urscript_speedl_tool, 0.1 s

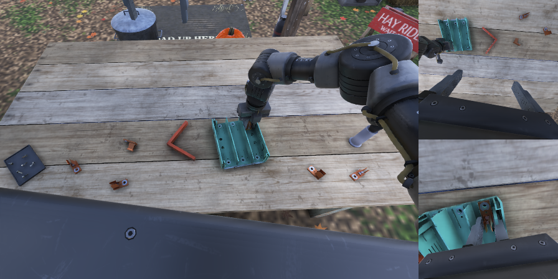R 162 646 441, 0 100 0, 98 0 17, 22. L -116 233 465, 0 100 0, -99 0 12, 110. Base. Head 7 60. Camera 682, 0 87 50, 100 0 0

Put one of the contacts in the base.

speedl(in_tool([0.000, 0.000, 0.000, 0.00, 0.00, 0.00]), a=5) # right
rq_move(190) # right
speedl(in_tool([0.000, 0.000, 0.000, 0.00, 0.00, 0.00]), a=5) # left
rq_move(0) # left
set_base([0.000, 0.000, 0.00])
set_head([0.00, 0.00])
